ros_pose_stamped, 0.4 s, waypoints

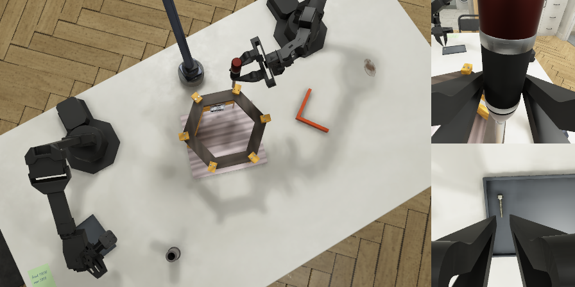R 431 -616 41, 0 1 -100, -98 -18 0, 12. L 190 66 353, -20 -93 -31, -98 21 0, 30. Camera 515 -192 1414, -16 10 -98, 50 87 0
right_pose: {position: {x: 0.4311, y: -0.6158, z: 0.0407}, orientation: {x: -0.769, y: 0.639, z: 0.004, w: 0.001}}
right_gripper: {position: 0.0118}
left_pose: {position: {x: 0.1902, y: 0.0657, z: 0.3533}, orientation: {x: 0.509, y: -0.630, z: 0.369, w: 0.455}}
left_gripper: {position: 0.0298}

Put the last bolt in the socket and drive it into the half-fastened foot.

right_pose: {position: {x: 0.4309, y: -0.6166, z: 0.0358}, orientation: {x: -0.772, y: 0.636, z: 0.003, w: -0.001}}
left_pose: {position: {x: 0.1908, y: 0.0688, z: 0.3487}, orientation: {x: 0.509, y: -0.630, z: 0.369, w: 0.456}}
left_gripper: {position: 0.0253}
